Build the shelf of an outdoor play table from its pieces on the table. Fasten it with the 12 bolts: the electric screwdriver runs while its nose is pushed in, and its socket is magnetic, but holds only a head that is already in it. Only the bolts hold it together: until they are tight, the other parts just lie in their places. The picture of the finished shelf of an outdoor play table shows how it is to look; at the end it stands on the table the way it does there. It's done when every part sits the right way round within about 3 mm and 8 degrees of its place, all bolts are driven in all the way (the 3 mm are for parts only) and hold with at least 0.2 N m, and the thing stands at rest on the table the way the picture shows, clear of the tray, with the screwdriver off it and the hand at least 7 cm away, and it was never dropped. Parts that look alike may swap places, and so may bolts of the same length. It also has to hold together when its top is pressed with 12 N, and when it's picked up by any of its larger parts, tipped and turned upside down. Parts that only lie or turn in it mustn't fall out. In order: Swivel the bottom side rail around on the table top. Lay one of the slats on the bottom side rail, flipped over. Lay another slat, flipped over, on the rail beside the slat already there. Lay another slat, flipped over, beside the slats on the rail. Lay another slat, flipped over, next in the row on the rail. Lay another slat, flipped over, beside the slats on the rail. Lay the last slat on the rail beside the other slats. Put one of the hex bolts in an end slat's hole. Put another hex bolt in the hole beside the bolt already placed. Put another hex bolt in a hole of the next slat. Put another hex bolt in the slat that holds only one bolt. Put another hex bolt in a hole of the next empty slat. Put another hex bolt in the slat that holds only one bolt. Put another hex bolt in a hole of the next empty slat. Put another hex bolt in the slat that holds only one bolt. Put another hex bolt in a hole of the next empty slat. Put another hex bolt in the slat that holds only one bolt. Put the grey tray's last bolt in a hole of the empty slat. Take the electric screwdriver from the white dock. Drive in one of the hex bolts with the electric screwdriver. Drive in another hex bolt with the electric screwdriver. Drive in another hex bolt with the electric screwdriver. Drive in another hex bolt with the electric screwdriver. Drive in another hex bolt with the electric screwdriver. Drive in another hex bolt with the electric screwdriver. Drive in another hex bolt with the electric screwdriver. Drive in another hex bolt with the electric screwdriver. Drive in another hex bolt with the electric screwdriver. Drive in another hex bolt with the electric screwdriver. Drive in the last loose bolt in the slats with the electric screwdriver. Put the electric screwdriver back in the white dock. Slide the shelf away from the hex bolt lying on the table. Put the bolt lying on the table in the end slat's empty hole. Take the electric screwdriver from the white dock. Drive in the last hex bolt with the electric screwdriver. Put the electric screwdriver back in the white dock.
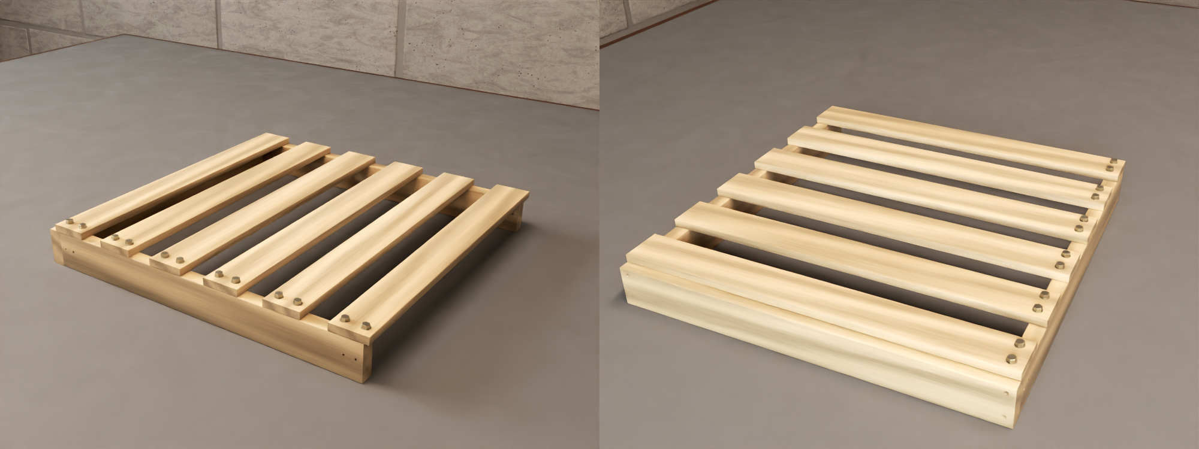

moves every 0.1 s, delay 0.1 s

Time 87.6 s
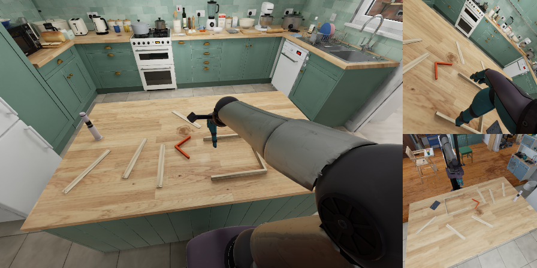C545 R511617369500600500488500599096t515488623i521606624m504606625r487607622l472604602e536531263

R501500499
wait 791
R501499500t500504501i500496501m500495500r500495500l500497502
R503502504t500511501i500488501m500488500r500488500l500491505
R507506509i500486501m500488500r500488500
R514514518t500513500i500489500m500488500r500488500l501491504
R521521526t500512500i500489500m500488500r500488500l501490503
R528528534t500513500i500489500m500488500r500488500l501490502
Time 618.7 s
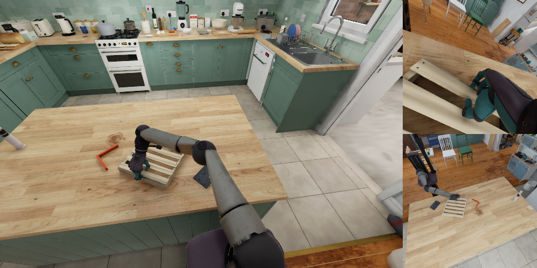C545 R425683362504600498462500408016t516525607i517568608m506545563r490543556l478541551e505617347

hold
R500501500
R501500500
R502500500
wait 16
Rt502510496
hold
hold
hold
hold
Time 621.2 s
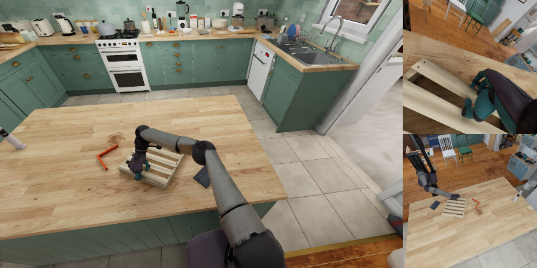C545 R425683362505600498462500407016t517525607i517568608m506545563r490543556l478541551e504617347

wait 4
R502500500
R502500501
R502500502
hold
R502500502
R503500501
R503500500
hold
R502500499
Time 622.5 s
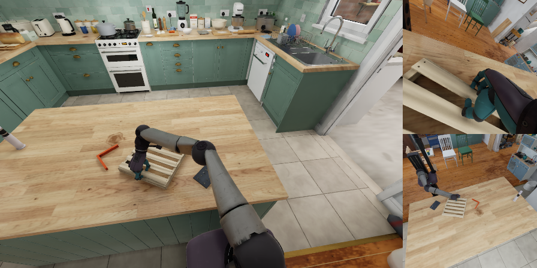C545 R425683362505600498462500407016t516525607i517568608m506545563r490543556l478541551e505617347

R501500498
hold
hold
R500500499i502487494
R501500500
hold
hold
R502500500
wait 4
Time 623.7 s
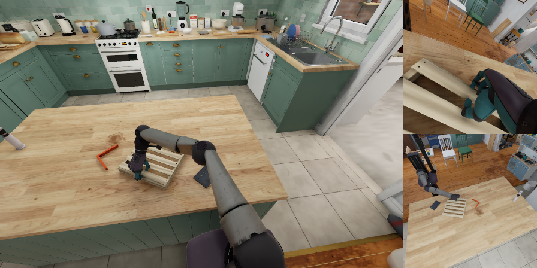C545 R425683362505600498462500407017t516525607i517568609m506545563r490543556l478541551e504617347

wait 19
Rt501508497i502490496
Rt500503499i500496499
Rt500499500i500501500
Rt500496500i500503500
Rt499494501i499505500
Rt498491501i499509499m500499505r500498503l500500503
R502501501t498491500i499506499m500498507r500498506l500499503
Rt498492500i500503499m500498507r500499504l501498506
Rt500493500m500500506r500500502
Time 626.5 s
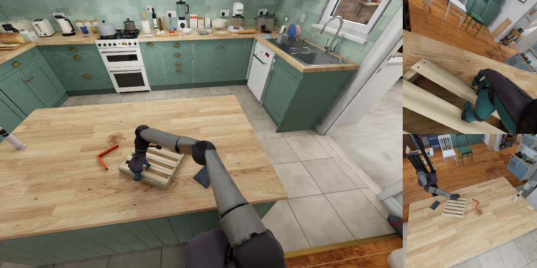C545 R425683362505600498462500407027t515518607i516577608m506543569r490541561l478540555e504617347

Rm500500505r500500502l500500503
Rt501495499l500500502
Rr500500502l500500502
Rt501496499r500500502
Rr500500502
Rt502496499r500500502
R502500501t502497499
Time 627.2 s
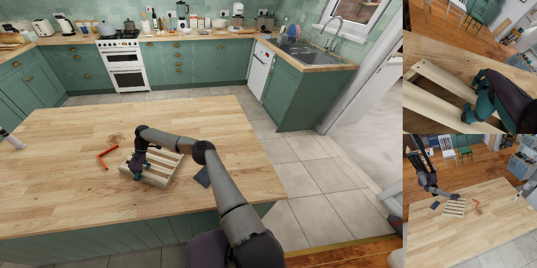C545 R425683362505600499462500407029t516516607i516576607m506543574r490541565l479539559e504617347

R502498501r500499501
R502492501r500499501
R502485500
R501478499t500501499
R501476499t499503499
R501478499e500493500
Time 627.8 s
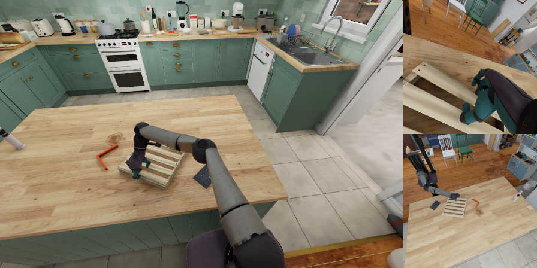C545 R425677362505600498462500408029t517516607i516576607m506543574r490540566l479539559e505614347

R501483499
R501489499
hold
R501497499
hold
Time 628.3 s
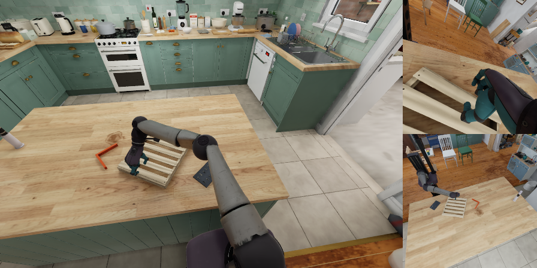C545 R422673363505600498461500408027t516517606i516576607m506543574r490540566l479539559e503613347

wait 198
R501496499
R502491499
R502481499
R502470499
R501462499
R501459499
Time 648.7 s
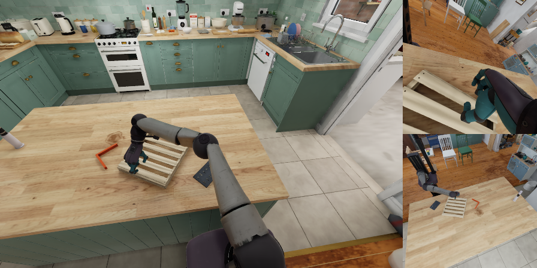C545 R422668363504600498461500408027t516517606i516576607m506543574r490540566l479539559e503610347

R500464499
R501473499
R501484499
hold
R501497499
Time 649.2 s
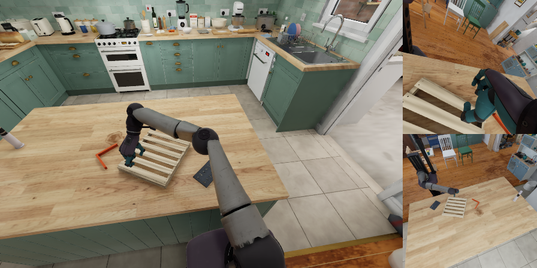C545 R422654363505600498461500408027t516517606i516576607m506543574r490540566l479539559e503603346

hold
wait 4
R502500501501502499500
R503501505504505497500
R504502509507509495500
R506503514510513493500
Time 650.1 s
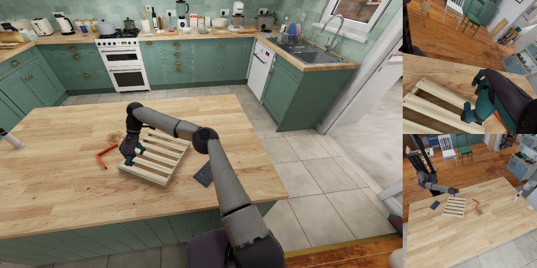C545 R423654365508600501456504410027t516517606i516576607m506543574r490540566l479539559e503601346

R507504519514518492500
R510505525517522491500
R513505530519525492500e515482500
R517505536521528493500
R521504540524531494500
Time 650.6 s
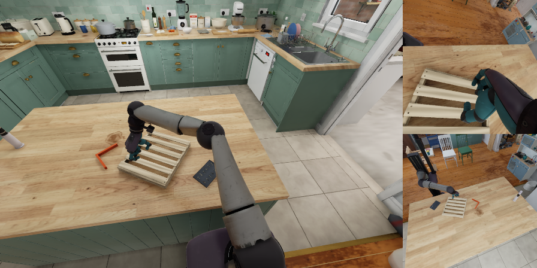C545 R428657377525595520432532434027t516517606i516576607m506543574r490540566l479539559e509594345

R526503545526533496500
R530502547527534499500
R535500549527533503500
R540498549526532506500
R544497547525530510500
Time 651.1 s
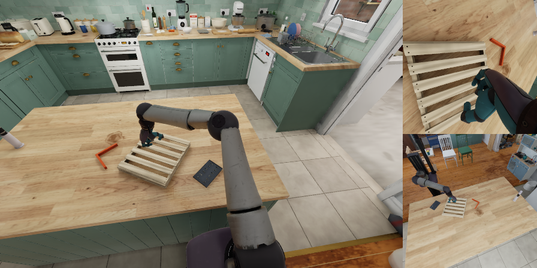C545 R442657399542582538413548492027t516517606i516576607m506543574r490540566l479539559e518579342

R549496543523528513500
R553496537521525515500
R557496529517522517500e523463479
R559497521513519519500
R561499511508517520500
